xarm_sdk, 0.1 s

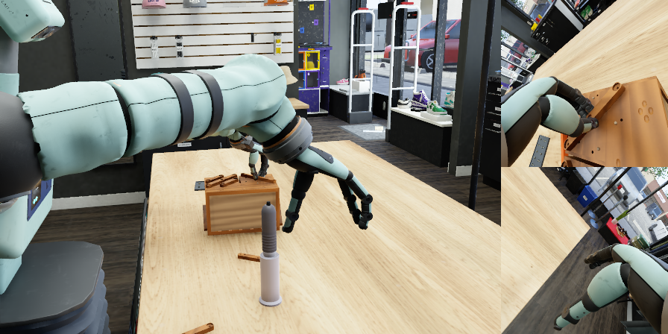R 544 -329 296, 0 0 -100, 100 0 0, 81, tips 13 -10 103, 18 89 104, 3 89 105. L 592 403 146, -1 3 -100, -82 -57 -1, 4, tips 13 -30 104, 20 -48 105, 5 -46 105. Base. Camera 348 -906 543, 16 95 -27, 98 -18 -3
right.set_servo_cartesian([543.9, -329.2, 296.1, -179.9, 0.2, 90.0])
right.set_gripper_position(850)
right.move_thumb(12.6, -10.3, 103.3)
right.move_index(17.8, 89.0, 104.3)
right.move_middle(3.4, 89.5, 105.3)
left.set_servo_cartesian([592.2, 402.9, 145.5, -179.2, 1.9, -55.2])
left.set_gripper_position(47)
left.move_thumb(13.2, -29.8, 104.2)
left.move_index(19.6, -47.7, 105.3)
left.move_middle(5.5, -46.1, 105.4)
base.move(0.0, 0.0, 0.0)

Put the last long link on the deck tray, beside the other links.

right.set_servo_cartesian([544.3, -329.1, 296.0, -180.1, 0.1, 90.0])
left.set_servo_cartesian([591.6, 402.7, 145.0, -179.1, 1.8, -55.2])
left.set_gripper_position(0)
left.move_thumb(13.3, -34.1, 103.2)
left.move_index(19.5, -45.8, 104.2)
left.move_middle(5.2, -43.9, 104.0)
base.move(0.0, -0.2, 0.0)
